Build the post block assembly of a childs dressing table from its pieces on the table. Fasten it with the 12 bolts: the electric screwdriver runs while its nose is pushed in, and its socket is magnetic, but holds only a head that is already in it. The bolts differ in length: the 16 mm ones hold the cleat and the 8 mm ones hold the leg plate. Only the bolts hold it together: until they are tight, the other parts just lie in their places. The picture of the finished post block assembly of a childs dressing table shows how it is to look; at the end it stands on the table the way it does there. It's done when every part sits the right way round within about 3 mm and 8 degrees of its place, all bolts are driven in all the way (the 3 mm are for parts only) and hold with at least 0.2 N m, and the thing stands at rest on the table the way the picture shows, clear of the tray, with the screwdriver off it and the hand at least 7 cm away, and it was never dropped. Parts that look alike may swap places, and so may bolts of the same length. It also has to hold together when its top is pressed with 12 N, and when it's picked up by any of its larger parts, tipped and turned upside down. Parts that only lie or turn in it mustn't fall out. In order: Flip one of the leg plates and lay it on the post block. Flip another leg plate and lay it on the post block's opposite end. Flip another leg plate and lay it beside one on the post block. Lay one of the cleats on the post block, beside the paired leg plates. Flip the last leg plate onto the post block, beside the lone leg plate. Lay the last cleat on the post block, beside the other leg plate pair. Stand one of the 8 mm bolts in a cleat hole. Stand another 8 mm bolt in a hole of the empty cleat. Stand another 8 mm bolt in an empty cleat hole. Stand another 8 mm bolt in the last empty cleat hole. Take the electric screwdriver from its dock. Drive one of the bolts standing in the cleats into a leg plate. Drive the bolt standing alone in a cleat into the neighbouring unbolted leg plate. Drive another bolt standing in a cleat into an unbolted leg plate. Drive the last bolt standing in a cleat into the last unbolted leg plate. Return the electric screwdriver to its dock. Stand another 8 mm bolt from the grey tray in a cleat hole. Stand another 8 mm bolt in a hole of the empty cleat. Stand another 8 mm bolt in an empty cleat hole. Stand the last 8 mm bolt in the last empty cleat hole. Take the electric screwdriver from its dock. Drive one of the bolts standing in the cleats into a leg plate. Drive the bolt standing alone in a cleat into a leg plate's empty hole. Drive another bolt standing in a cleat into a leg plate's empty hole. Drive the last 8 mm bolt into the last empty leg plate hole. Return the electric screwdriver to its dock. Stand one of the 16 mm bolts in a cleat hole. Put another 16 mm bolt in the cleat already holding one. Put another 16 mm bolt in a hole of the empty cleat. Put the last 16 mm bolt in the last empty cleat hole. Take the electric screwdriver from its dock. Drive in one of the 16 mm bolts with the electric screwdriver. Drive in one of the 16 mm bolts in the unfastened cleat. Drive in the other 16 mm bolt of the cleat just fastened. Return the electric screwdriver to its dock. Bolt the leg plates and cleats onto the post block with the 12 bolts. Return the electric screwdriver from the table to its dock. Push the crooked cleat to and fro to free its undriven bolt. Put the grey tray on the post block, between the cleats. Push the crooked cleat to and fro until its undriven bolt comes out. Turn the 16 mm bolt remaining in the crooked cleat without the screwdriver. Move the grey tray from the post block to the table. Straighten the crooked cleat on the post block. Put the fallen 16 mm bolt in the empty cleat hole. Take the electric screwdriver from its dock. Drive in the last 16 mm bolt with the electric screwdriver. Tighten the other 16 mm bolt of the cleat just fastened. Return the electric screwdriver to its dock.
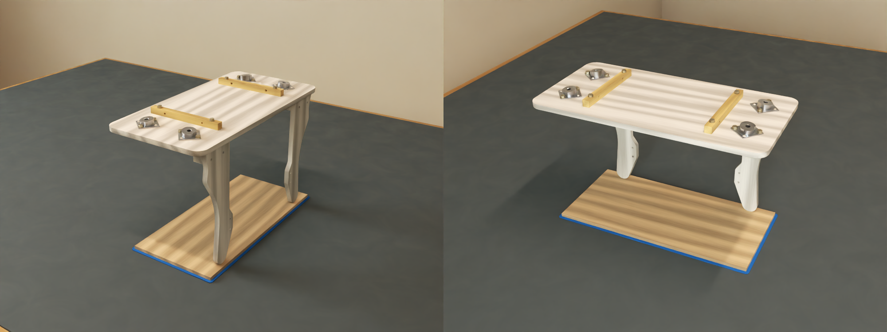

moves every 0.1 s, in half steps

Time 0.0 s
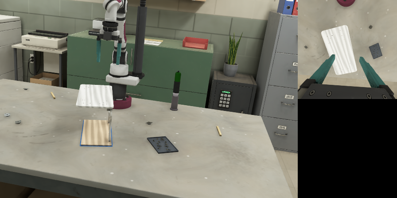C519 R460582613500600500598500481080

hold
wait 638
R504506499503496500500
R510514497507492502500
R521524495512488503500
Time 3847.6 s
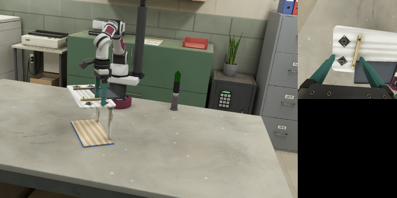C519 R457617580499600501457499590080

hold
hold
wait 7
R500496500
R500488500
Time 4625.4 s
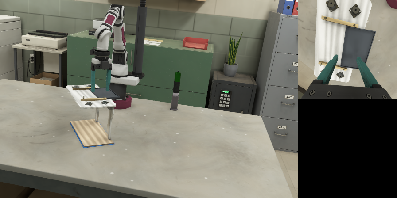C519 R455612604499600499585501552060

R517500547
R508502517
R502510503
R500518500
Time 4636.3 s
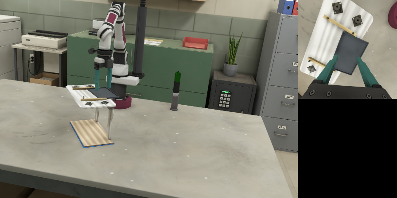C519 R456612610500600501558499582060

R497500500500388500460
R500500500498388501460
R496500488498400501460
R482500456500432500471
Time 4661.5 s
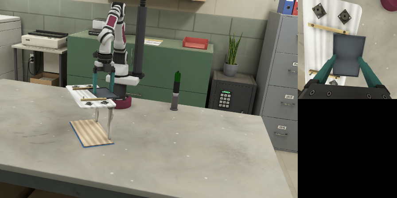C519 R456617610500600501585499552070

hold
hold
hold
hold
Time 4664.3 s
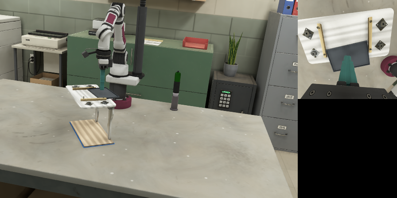C519 R454613606500600502473498596000

R466500421498472501500
R465500416498474501500
R464502415498472501500
R465504416497472502500
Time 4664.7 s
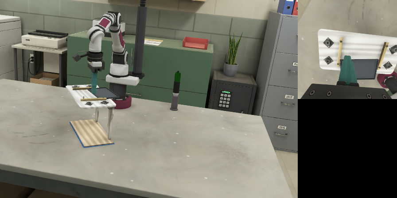C519 R448612591500600502456498590000

R466502418496472501500
R470500430497478500500
R483500460497488500500
R494504485
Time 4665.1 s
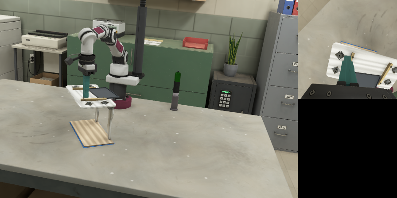C519 R442613576500600502440498580000

R498510497
R499516498
R500514500
R502512499
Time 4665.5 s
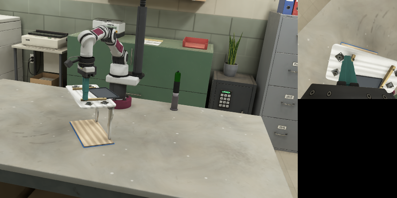C519 R442615576499600501440499580000

R502510499
hold
R500502500
hold
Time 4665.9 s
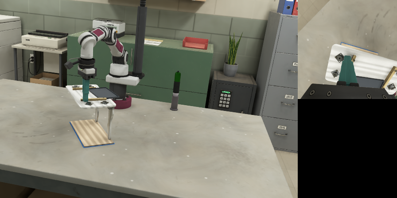C519 R442617576499600501440499580000

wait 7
R500502500
hold
R500502500
hold
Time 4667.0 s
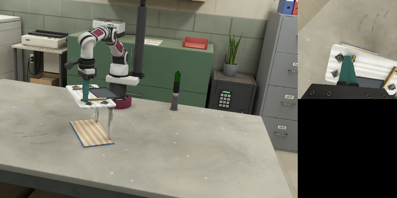C519 R442617576499600501440499580000

hold
hold
hold
hold
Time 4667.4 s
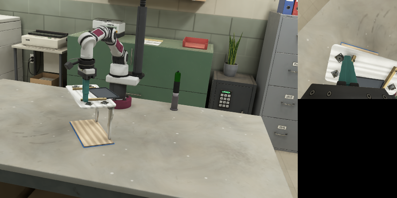C519 R442617576499600501440499580000

hold
hold
R500502500501500502528
R500500500
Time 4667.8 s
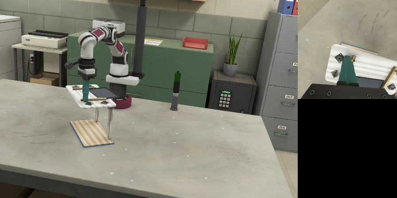C519 R442617576499600501441499580000

R498500501
R498500501
R498500501
R498500501
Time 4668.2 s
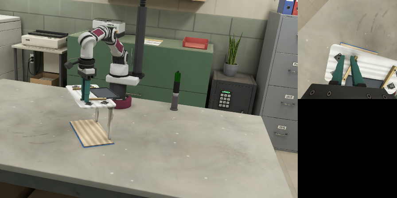C519 R442617576499600501441498581018

hold
hold
R498500501
hold
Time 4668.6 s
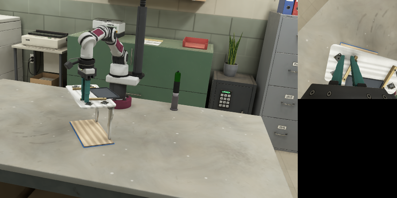C519 R442617576499600501441498581018

hold
hold
hold
hold
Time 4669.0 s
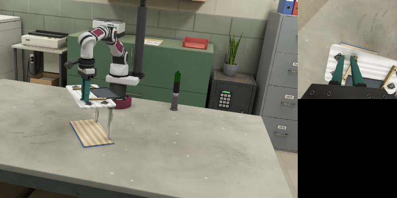C519 R442617576499600501441498581018

hold
hold
hold
hold
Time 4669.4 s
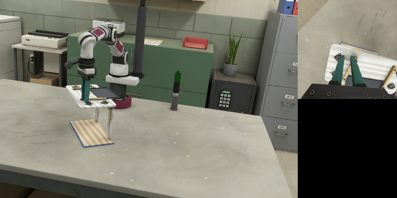C519 R442617576499600501442498581018

hold
hold
hold
hold
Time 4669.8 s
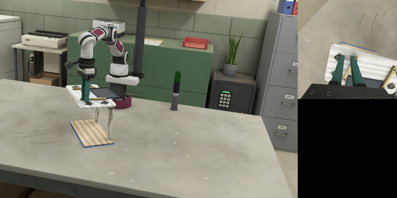C519 R442617576499600501442498581018

hold
hold
hold
hold
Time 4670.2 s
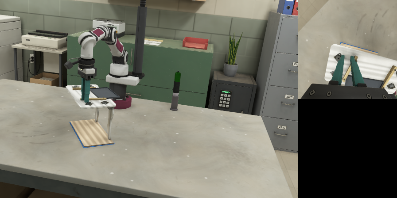C519 R442617576499600501441498581018

hold
hold
hold
hold
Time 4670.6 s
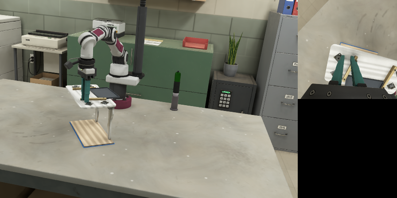C519 R442617576499600501441498581018

hold
hold
hold
hold
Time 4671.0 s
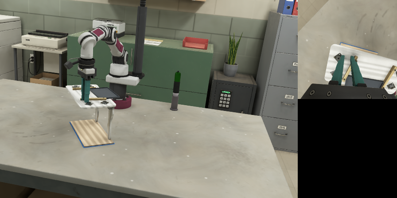C519 R442617576499600501441498581019

hold
hold
hold
hold
hold
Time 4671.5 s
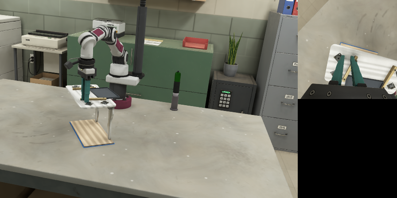C519 R442617576499600501441498581019

hold
hold
hold
hold
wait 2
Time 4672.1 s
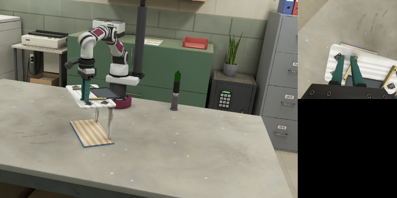C519 R442617576499600501441498581019

hold
hold
hold
hold
